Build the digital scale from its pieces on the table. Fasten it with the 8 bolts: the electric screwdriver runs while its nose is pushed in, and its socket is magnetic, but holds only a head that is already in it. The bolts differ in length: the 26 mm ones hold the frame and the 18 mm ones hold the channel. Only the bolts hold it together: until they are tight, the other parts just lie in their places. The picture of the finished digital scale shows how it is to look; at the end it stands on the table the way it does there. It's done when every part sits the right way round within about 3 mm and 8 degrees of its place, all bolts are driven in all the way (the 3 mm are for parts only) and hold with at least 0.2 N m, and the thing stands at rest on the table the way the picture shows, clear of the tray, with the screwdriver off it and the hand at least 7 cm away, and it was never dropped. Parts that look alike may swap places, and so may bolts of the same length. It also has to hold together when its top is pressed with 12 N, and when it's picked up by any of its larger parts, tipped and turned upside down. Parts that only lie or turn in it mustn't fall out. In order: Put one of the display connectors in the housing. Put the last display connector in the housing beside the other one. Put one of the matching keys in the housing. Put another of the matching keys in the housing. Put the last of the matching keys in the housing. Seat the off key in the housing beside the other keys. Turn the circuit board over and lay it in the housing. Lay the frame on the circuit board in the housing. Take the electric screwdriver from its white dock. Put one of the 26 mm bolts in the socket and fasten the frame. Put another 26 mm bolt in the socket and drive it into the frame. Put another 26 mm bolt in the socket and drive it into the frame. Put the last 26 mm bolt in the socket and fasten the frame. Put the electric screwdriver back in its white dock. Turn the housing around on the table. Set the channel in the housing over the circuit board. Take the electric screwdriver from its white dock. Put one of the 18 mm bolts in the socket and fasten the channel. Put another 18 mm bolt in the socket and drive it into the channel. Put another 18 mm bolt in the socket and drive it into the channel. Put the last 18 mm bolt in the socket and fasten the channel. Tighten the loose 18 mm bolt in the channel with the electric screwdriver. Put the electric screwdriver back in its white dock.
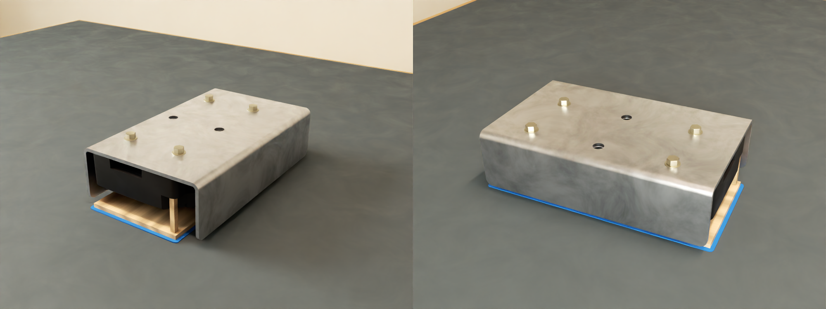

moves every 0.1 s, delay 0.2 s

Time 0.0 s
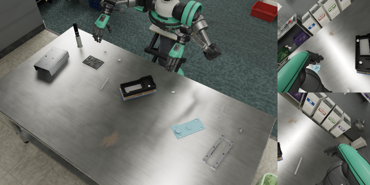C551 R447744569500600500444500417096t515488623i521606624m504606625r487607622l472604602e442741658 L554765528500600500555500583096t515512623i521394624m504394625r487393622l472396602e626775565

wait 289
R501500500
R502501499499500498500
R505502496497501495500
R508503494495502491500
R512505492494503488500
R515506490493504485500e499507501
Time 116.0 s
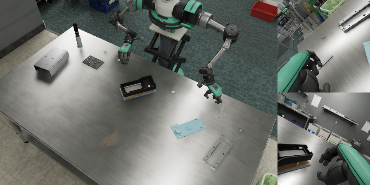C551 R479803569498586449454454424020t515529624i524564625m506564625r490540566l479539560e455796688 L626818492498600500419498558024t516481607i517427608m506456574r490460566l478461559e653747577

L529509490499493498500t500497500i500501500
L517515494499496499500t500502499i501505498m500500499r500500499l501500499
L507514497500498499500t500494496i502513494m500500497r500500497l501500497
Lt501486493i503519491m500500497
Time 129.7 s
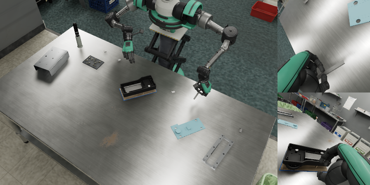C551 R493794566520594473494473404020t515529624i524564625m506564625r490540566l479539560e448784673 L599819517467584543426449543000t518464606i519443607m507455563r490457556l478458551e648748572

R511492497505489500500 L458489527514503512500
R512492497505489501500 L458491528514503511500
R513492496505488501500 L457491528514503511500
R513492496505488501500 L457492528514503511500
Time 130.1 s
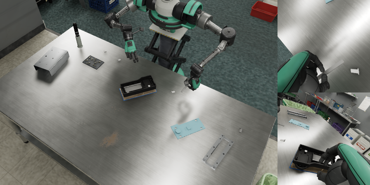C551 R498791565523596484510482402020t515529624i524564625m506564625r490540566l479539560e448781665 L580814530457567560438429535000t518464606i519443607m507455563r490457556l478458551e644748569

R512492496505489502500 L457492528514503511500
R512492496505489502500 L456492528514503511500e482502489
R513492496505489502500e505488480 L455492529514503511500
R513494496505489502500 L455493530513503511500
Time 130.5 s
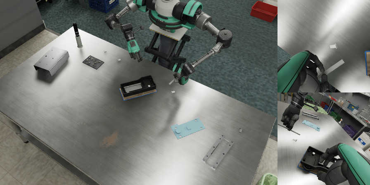C551 R504787564522598496528490405020t515529624i524564625m506564625r490540566l479539560e451777656 L561810542451546574452415522000t518464606i519443607m507455563r490457556l478458551e637749564

R513498497504490501500 L456493531513502511500
R512507499504491501500 L457495531514502511500
R510512500503494501500 L457494530514503511500
R507514501 L457493529513503511500
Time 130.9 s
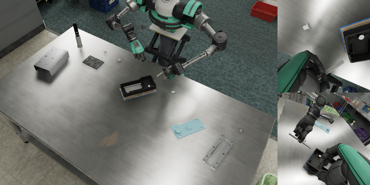C551 R509786563519598506543497410020t515529624i524564625m506564625r490540566l479539560e454774649 L541806556450522583468406506000t518464606i519443607m507455563r490457556l478458551e628752560

R503513501500499500500 L462493525512502510500
R502509501 L471495520509501507500
R501506501 L482497513506500505500
L493499506
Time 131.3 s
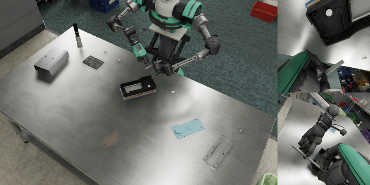C551 R512792563518598509547499412020t515529624i524564625m506564625r490540566l479539560e455776649 L524802567452499588482402489000t518464606i519443607m507455563r490457556l478458551e618758557

hold
hold
hold
R500500500
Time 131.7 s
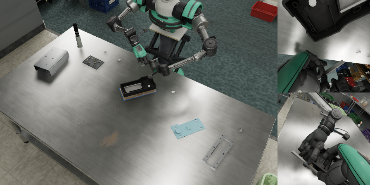C551 R512793563518598509547499412020t515529624i524564625m506564625r490540566l479539560e455777649 L521801570452494588485402486000t518464606i519443607m507455563r490457556l478458551e617759557

hold
hold
Lt500494497
hold
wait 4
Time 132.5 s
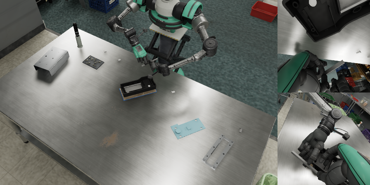C551 R512793563518598509547499412020t515529624i524564625m506564625r490540566l479539560e455777649 L521801570452494588485402486000t518464606i519443607m507455563r490457556l478458551e617759557

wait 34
R500503501500503499500
R499510504500507498500
R499515505500508498500
R500515504500506498500
R501512503500503499500
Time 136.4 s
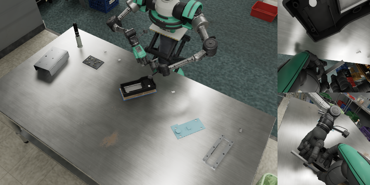C551 R512797564521597508540498408020t515529624i524564625m506564625r490540566l479539560e454779652 L521801570452494588485402486000t518464606i519443607m507455563r490457556l478458551e617759557

R502511502
R502507501500501500500
hold
R500500500
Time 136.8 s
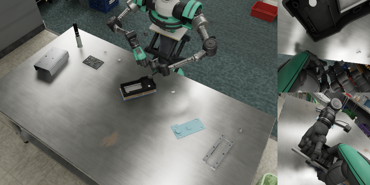C551 R512802565522597507537498407020t515529624i524564625m506564625r490540566l479539560e454782655 L521801570452494588485402486000t518464606i519443607m507455563r490457556l478458551e617759557

R500500500
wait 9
Li501505498
hold
Lt500493497
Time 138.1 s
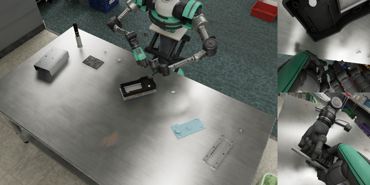C551 R512802565522597507537498407020t515529624i524564625m506564625r490540566l479539560e454782655 L521801570452494588485402486000t518464606i519443607m507455563r490457556l478458551e617759557

Li501506497
hold
hold
hold
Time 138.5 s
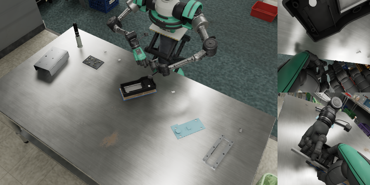C551 R512802565522597507537498407020t515529624i524564625m506564625r490540566l479539560e454782655 L521801570452494588485402486000t518463606i519443608m507455563r490457556l478458551e617759557

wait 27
Rt500503500i500498500m500497500
R500498500t500505500i500496500m500495500
Rt500505500i500495500m500495500 Lt501494497
R500498500t500505500i500495500m500495500
Rt500504500i500495500m500495500
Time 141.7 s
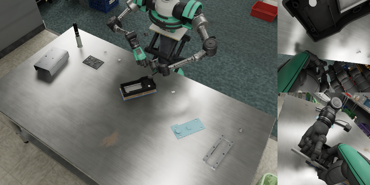C551 R512802565522597507537498407012t515533624i524560625m506560625r490540566l479539560e454782655 L521801570452494588485402486000t518463606i519443608m507455563r490457556l478458551e617759557

Rt500504500i500495500m500495500
Rt500504500i500495500m500494500
Rt500504500i500495500m500495500
Rt500503499i499499499m500499499
